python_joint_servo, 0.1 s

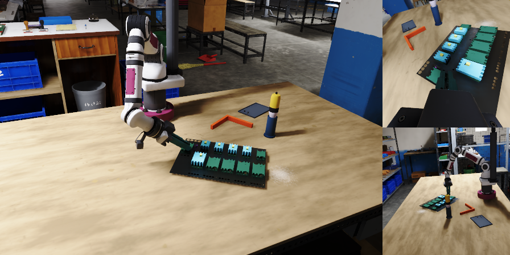R joints 27 55 99 25 78 -159, 360 2 45, -3 77 -63, 95 -16 -25, 6. Camera 1222 -380 621, -80 37 -47, 41 91 2
arm.servo_j([0.468, 0.958, 1.731, 0.444, 1.365, -2.767])
arm.gripper.move(0.006)

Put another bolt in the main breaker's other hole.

arm.servo_j([0.471, 0.976, 1.726, 0.450, 1.355, -2.774])
arm.gripper.move(0.000)
